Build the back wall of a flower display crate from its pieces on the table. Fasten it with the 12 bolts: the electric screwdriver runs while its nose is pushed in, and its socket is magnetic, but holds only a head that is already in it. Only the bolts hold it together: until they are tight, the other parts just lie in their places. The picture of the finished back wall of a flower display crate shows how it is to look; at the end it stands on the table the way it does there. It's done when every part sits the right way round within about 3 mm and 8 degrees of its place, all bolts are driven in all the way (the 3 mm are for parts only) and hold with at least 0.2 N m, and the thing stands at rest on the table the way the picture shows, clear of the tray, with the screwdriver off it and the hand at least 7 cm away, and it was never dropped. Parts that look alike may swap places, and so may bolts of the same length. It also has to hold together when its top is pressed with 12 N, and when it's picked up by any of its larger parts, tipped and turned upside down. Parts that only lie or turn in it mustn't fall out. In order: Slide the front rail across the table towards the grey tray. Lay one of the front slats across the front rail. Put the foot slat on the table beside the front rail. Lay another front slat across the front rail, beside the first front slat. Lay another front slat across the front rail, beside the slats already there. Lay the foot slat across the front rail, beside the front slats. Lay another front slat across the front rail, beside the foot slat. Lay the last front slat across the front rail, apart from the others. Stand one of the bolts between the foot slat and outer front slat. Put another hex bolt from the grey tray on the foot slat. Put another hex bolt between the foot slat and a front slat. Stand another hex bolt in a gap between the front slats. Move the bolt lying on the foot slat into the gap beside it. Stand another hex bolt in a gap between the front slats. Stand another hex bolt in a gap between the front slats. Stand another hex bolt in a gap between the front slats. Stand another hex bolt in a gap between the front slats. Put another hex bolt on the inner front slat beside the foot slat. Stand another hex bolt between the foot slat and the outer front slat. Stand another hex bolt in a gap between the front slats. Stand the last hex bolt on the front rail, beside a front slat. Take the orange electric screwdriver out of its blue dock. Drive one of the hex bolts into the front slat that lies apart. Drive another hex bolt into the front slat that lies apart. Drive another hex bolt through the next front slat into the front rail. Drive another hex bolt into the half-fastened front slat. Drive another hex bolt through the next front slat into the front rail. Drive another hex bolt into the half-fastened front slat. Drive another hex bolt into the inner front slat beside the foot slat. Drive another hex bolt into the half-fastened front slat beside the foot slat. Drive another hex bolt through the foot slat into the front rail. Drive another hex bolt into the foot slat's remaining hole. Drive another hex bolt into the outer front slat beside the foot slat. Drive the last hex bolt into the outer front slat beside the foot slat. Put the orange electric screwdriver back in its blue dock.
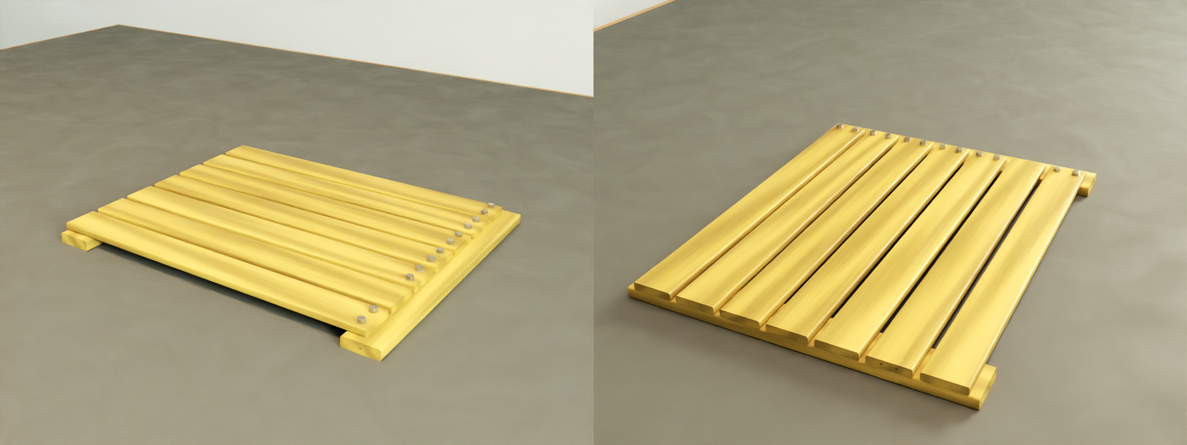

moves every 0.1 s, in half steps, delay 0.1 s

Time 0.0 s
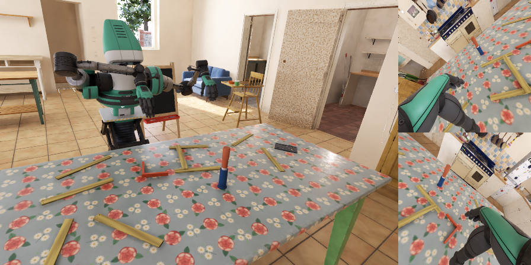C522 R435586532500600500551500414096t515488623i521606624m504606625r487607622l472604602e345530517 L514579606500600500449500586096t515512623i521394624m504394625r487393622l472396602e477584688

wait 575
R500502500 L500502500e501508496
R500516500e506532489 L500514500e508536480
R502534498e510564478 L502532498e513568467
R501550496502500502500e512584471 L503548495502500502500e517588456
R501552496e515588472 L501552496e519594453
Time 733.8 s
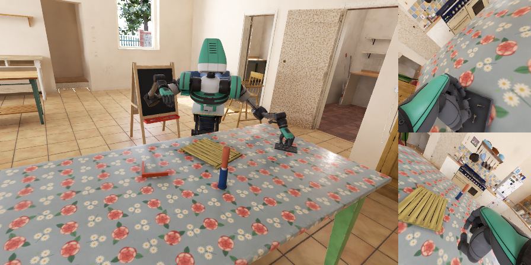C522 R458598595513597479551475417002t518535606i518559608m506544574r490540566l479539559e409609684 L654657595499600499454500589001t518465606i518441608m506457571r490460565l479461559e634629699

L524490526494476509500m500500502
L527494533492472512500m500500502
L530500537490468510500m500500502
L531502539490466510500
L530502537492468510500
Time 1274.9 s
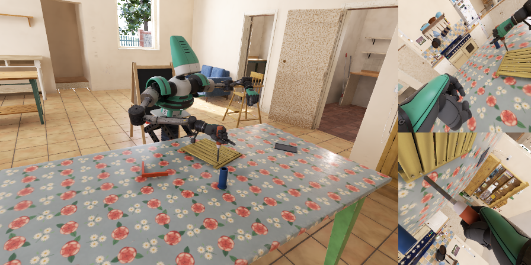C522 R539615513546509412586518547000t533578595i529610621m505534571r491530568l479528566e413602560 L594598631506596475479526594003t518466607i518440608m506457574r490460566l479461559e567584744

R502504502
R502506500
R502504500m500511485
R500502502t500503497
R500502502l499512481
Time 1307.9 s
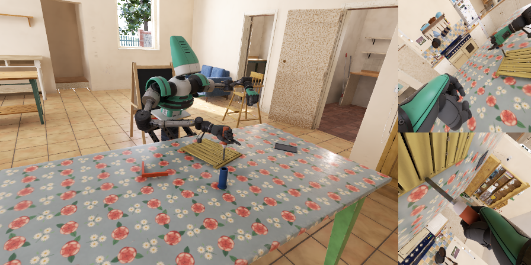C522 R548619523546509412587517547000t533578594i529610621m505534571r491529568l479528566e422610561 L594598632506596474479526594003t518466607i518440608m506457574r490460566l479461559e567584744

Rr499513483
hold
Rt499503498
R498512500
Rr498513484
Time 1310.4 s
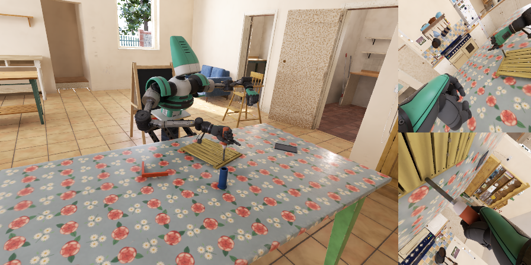C522 R548620523546509412587517547000t533578595i529610621m506534571r491529567l479528566e422610561 L594598632506596474479526594003t518466607i518440608m506457574r490460566l479461559e567584744

Rm500510484
R498512500
hold
hold
hold
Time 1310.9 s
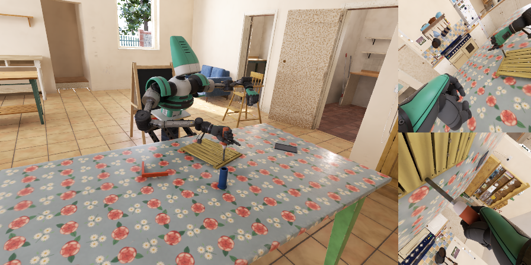C522 R548620523546509412587517547000t533578595i529610621m506534571r491530568l479528566e422610561 L594598632506596474479526594003t518466607i518440608m506457574r490460566l479461559e567584744

hold
Rr499513484
hold
hold
Rl499512481
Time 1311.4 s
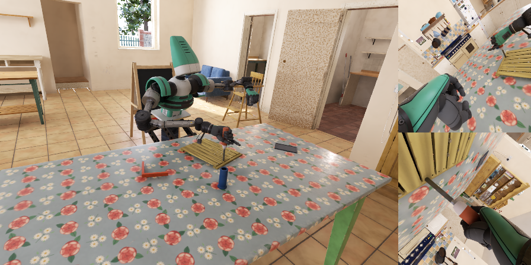C522 R548620523546509412587517547000t533578595i529610621m505535572r491530568l479529566e422610561 L594598632506596474479526594003t518466607i518440608m506457574r490460566l479461559e567584744

hold
hold
hold
hold
Rm500510483
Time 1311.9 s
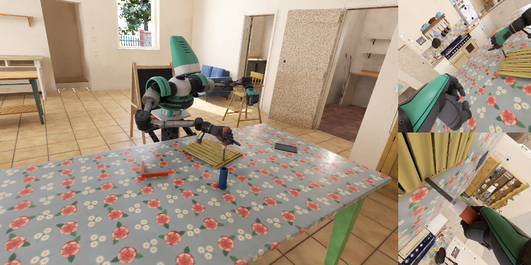C522 R548620523546509412587517547000t533578595i529610621m505534572r491530567l479528566e422610561 L594598632506596474479526594003t518466607i518440608m506457574r490460566l479461559e567584744

Rr498513484
hold
hold
hold
hold
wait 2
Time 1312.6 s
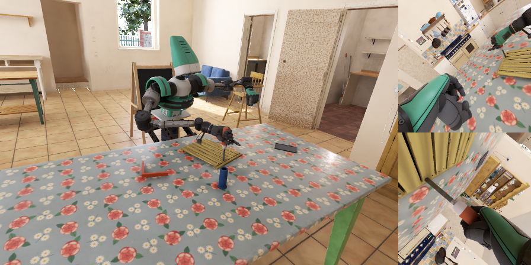C522 R548620523546509412587517547000t533578595i529610621m505534571r491529567l479529566e422610561 L594598632506596474479526594003t518466607i518440608m506457574r490460566l479461559e567584744

hold
hold
Rr499513485
hold
hold
hold
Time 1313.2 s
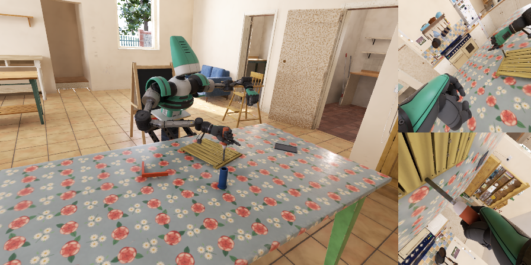C522 R548620523546509412587517547000t533578595i529610621m505534571r491529567l479529566e422610561 L594598632506596474479526594003t518466607i518440608m506457574r490460566l479461559e567584744

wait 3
Rm500510482
hold
hold
R500508500
R500504502
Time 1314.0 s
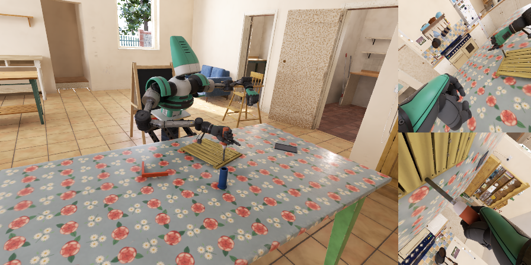C522 R548620523546509412587517547000t533578595i529610621m505534571r491529567l479529566e422610561 L594598632506596474479526594003t518466607i518440608m506457574r490460566l479461559e567584744

R501500506496500501500m501510483l498512480
R504496511491500504500
R507494525481500506500
R512494536473500510500l499512480
R513498542470502510500
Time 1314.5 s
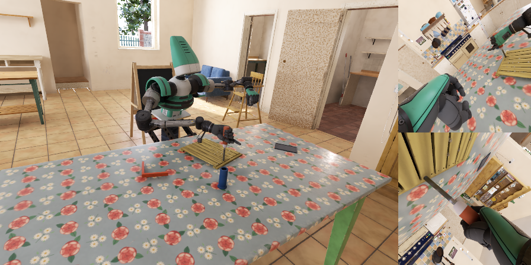C522 R549618526546504411586523546000t533578595i529610621m506534571r491529567l479528566e423610561 L594598631506596474479526594003t518466607i518440608m506457574r490460566l479461559e567584744

R515500544468502511500
R515504544468500511500m500510483
R515504544468500511500
R512502538473500510500
R508496527481500506500
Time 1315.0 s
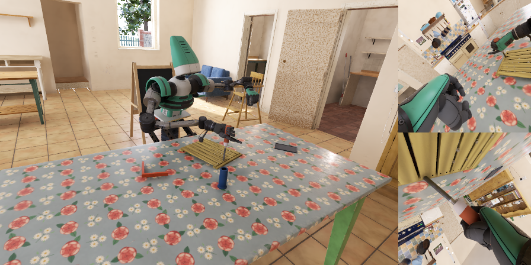C522 R553617537546482413583544535000t533578595i529610621m506534571r491529567l479528566e428614563 L594598632506596474479526594003t518466607i518440608m506457574r490460566l479461559e567584744

R495486517494500501500r498513485
R484480510508500498500
R471480506521500494500
R462484506529500490500m500510483
R457490507532500489500
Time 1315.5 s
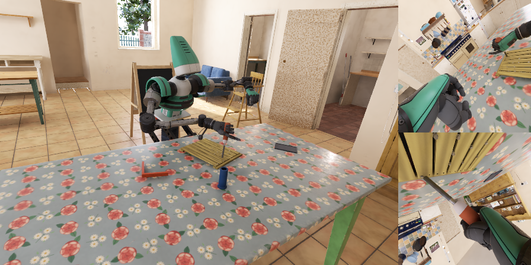C522 R551615542547481414582545535000t533578595i529610621m506534571r491529567l479528566e426614563 L594598631506596474479526594003t518466607i518440608m506457574r490460566l479461559e567584744

R457494509532500489500m499510483r498514486
R457500509532500489500l499513481
R461504508530500490500
R468506505525500493500
R478504503517500494500
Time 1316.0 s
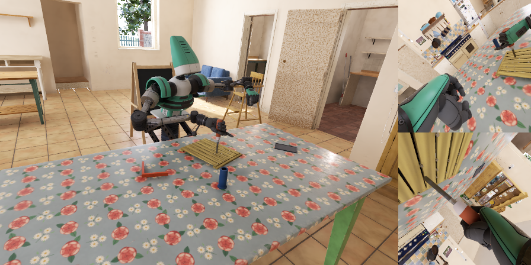C522 R539615544546502411586524545000t533578595i529610621m505534571r491529567l479528566e414611563 L594598631506596474479526594003t518466607i518440608m506457574r490460566l479461559e567584744

R488502502510500498500
R496500501504502499500m500510483
hold
hold
hold
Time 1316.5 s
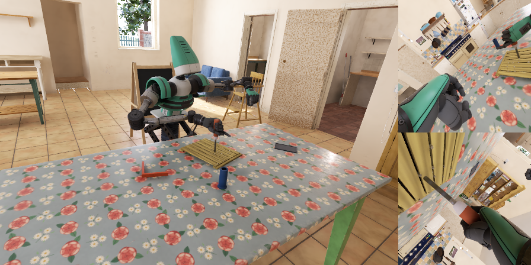C522 R536616544546508411587518546000t533578595i529610621m505534571r491529567l479528566e411611563 L594598631506596474479526594003t518466607i518440608m506457574r490460566l479461559e567584744

hold
hold
hold
Rt499503498
Rm500510483
hold
hold
hold
hold
Rt500503497
Rm501510483
hold
hold
hold
Rm500510483
Rl498512481
Rr499513485
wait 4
Rm500510483r498513485l499513481
hold
R498500500
R498502498
R497506496m499510483
R497508496
R498510498
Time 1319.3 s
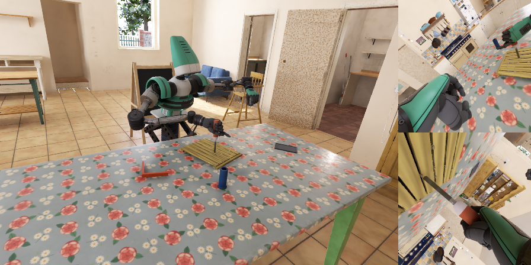C522 R536617544546508411587518546000t533578595i529610621m505534571r491529567l479528566e410611564 L594598631506596474479526594003t518466607i518440608m506457574r490460566l479461559e567584744

R498508498
R500508500r498514486
R500510498m500510483
R500512498
R500512500
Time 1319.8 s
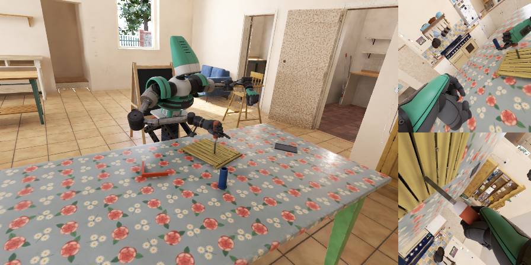C522 R536619543546508411587518546000t533578595i529610621m505534571r491529567l479528566e410612564 L594598632506596474479526594003t518466607i518440608m506457574r490460566l479461559e567584744

R497510496502500500500
R490510492507498494500
R487510486510500490500
R487510484510500488500
R489510488507500492500
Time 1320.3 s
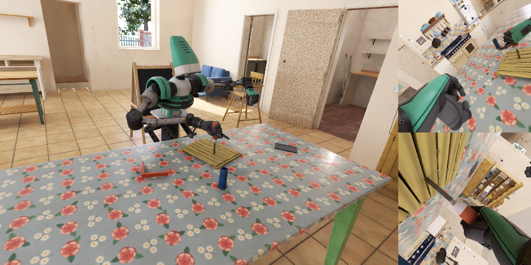C522 R535620542547511412587513548000t533578595i529610621m505534571r491529567l479528566e408611565 L594598632506596474479526594003t518466607i518440608m506457574r490460566l479461559e567584744

R495508495504500497500m501510483
R498504500t500502498
R500498502e500494498
R503490504494500501500
R506482507491500504500
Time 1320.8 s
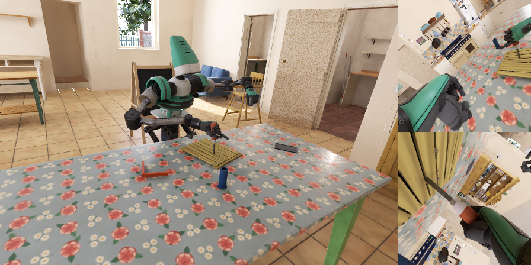C522 R533620540547513413587507548000t533578595i529610621m506534571r491529567l479528566e406610565 L594598632506596474479526594003t518466607i518440608m506457574r490460566l479461559e567584744

R510474510489500508500t499502498
R513470512490500510500
R519476502491500508500m500510483l498512482
R527486484495500505500
R534492468
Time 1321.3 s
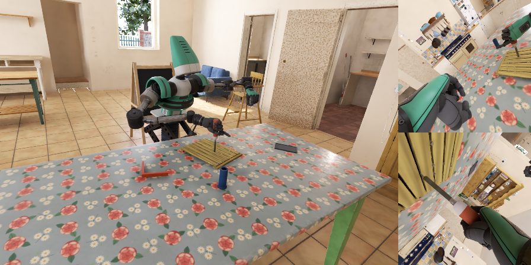C522 R536615542546508412587516547000t533578594i529610621m506534571r491529567l479528566e410609563 L594598632506596474479526594003t518466607i518440608m506457574r490460566l479461559e567584744

R538496459502500502500
R542498454
R541498453l499512481
R534498458
R524500470
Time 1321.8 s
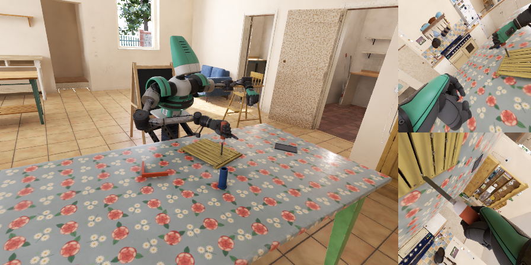C522 R547614531546509412587518547000t533578594i529610621m506534571r491530567l479528566e420609561 L594598631506597475479526594003t518466607i518440608m506457574r490460566l479461559e567584744

R513498483m500510483
R505498493
Rr499513485
hold
Rt500502499m499510483
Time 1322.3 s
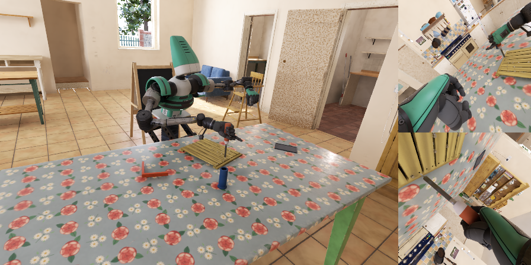C522 R550615526546509412587518547000t533578595i529610621m505534571r491529567l479528566e424609561 L594598631506596475479526594003t518466607i518440608m506457574r490460566l479461559e567584744

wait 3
R498498502502500502500
hold
Rm500510483r498514486
R500498500
Rt500503497
hold
hold
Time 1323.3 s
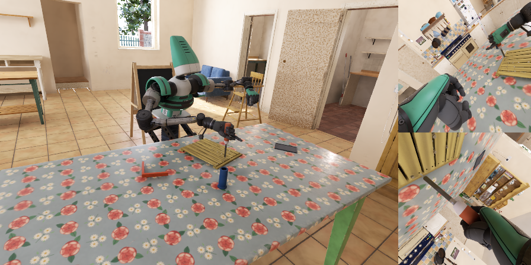C522 R550615526546510412586518547000t533578595i529610621m505534571r491529567l479528566e424609561 L594598631506596475479526594003t518466607i518440608m506457574r490460566l479461559e567584744

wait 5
Rm500510482
Rl499512481
hold
hold
Rt499502498
Rm501510483
hold
hold
R500500500
R502504500m500510483
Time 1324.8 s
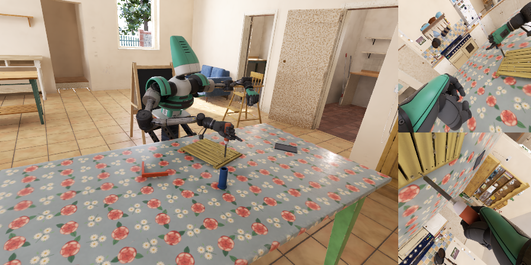C522 R550615526546510412586518547000t533578594i529610621m506534571r491529567l479528566e424609561 L594598631506596475479526594003t518466607i518440608m506457574r490460566l479461559e567584744

R502506500
R502504500
R500504500
hold
R498502500
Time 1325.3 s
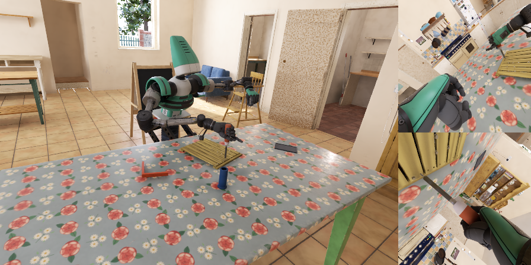C522 R551616526546510412586518547000t533578594i529610621m506534571r491529567l479528566e425610561 L594598631506596475479526594003t518466607i518440608m506457574r490460566l479461559e567584744

Rm500510483
R500500500l500513480
hold
Rt500502499r498514486l499512480
hold
Rm499510483
hold
Rl499512481
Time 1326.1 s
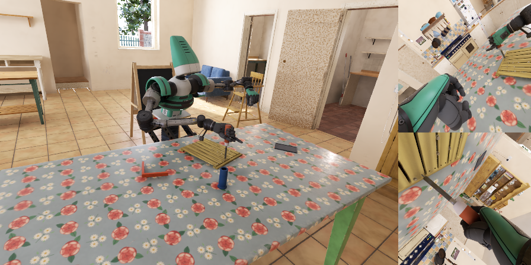C522 R551617526546510412586518547000t533578595i529610621m505534571r491529567l479528566e425610561 L594598631506596475479526594003t518466607i518440608m506457574r490460566l479461559e567584744

hold
R498500502
R500502502
R500506500m500510483
R498508500
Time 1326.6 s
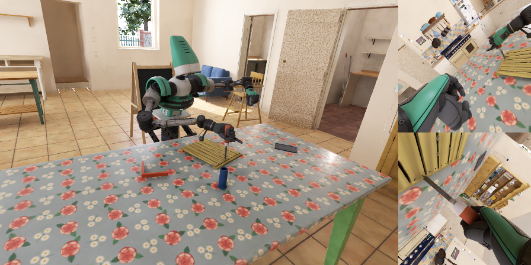C522 R551618526546510412586518547000t533578595i529610621m505534571r491529567l479528566e425610561 L594598631506596475479526594003t518466607i518440608m506457574r490460566l479461559e567584744

R498508502t500503497
R500512502
R500514500
R500512500
hold
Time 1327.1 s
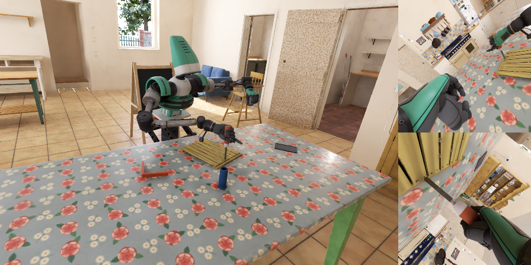C522 R551619526546510412586518547000t533578595i529610621m505534571r491529567l479528566e425611562 L594598632506596474479526594003t518466607i518440608m506457574r490460566l479461559e567584744

R500510502m501510483
hold
Rt499502498
R500510502
R500510500l498512481
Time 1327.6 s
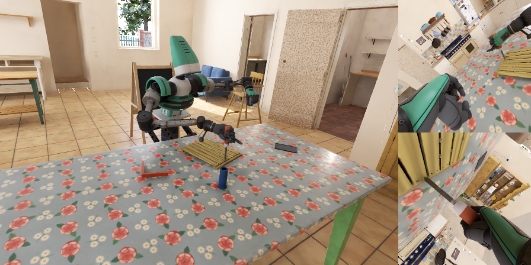C522 R551619526546510412586518547000t533578594i529610621m506534571r491529567l479528566e425611561 L594598632506596474479526594003t518466607i518440608m506457574r490460566l479461559e567584744

hold
hold
R500510502r498514487
hold
Rm500510483l499513481
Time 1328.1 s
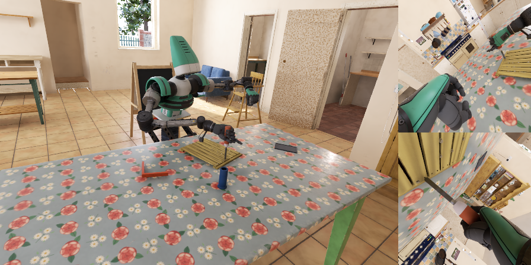C522 R551619526546510412586518547000t533578594i529610621m506534571r491530567l478528566e425611562 L594598632506596474479526594003t518466607i518440608m506457574r490460566l479461559e567584744

R500510502
hold
R500512500
hold
R500510502r499514486
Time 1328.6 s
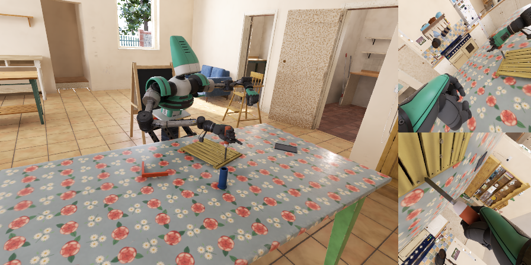C522 R551619526546510412586518547000t533578594i529610621m505534571r491530567l479528566e425611562 L594598632506596474479526594003t518466607i518440608m506457574r490460566l479461559e567584744

hold
R500510502
hold
hold
hold
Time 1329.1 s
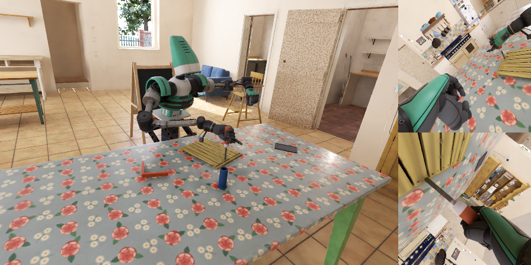C522 R551619526546510412586518547000t533578594i529610621m505534571r491530567l479528566e425611562 L594598632506596474479526594003t518466607i518440608m506457574r490460566l479461559e567584744

Rr498513486
hold
R500510502l499513481
hold
hold
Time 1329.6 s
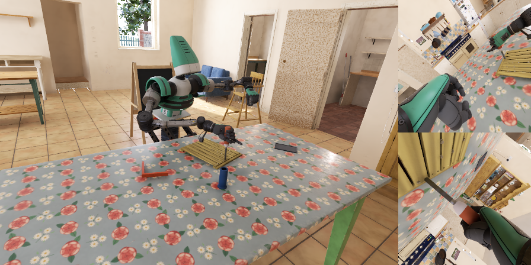C522 R551620526546510412586518547000t533578594i529610621m505534571r491530567l479528566e425611562 L594598632506596474479526594003t518466607i518440608m506457574r490460566l479461559e567584744

R500510502
hold
hold
R500510502t500502499
hold
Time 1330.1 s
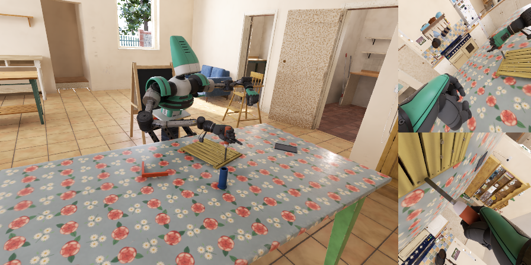C522 R551620526546510412586518547000t533578594i529610621m505534571r491530567l479528566e425611562 L594598632506596474479526594003t518466607i518440608m506457574r490460566l479461559e567584744

hold
R498510502
Rt500503498
hold
R500510500t500503497r499513486
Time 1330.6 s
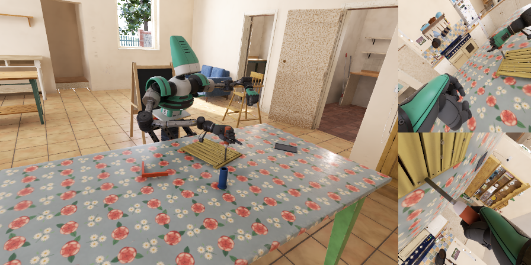C522 R551620526546510412586518547000t533578595i529610621m505534571r491530567l479528566e425611562 L594598632506596474479526594003t518466607i518440608m506457574r490460566l479461559e567584744

hold
hold
R500512502
hold
hold
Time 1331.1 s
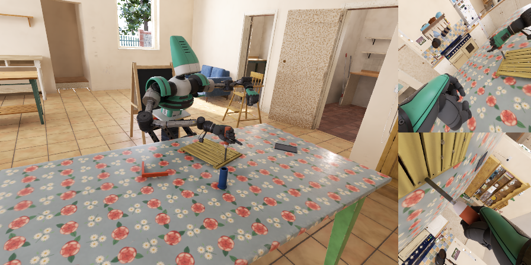C522 R551620526546510412586518547000t533578595i529610621m505534571r491530567l479528566e425611562 L594598632506596474479526594003t518466607i518440608m506457574r490460566l479461559e567584744

hold
hold
R498510502
Rr499513485l499512481
Rm500510482
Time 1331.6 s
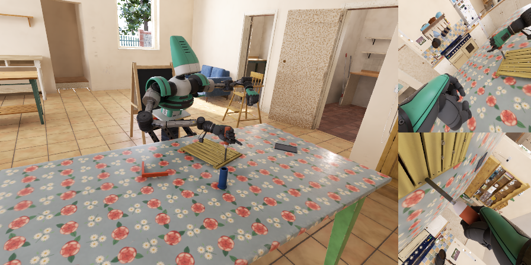C522 R551620526546510412586518547000t533578595i529610621m505534571r491530567l479528566e424611562 L594598632506596474479526594003t518466607i518440608m506457574r490460566l479461559e567584744

hold
hold
Rr498513486
hold
hold
Rt499502498
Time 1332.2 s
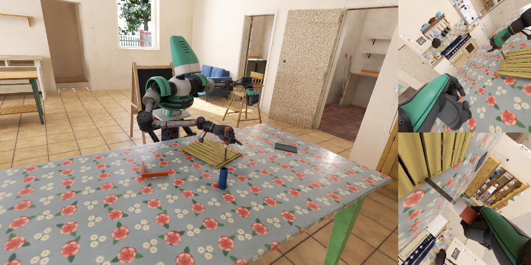C522 R551620526546510412586518547000t533578595i529610621m505534571r491529567l479528566e424612562 L594598632506596474479526594003t518466607i518440608m506457574r490460566l479461559e567584744

hold
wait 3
Rr498514486
hold
Rt500502498
hold
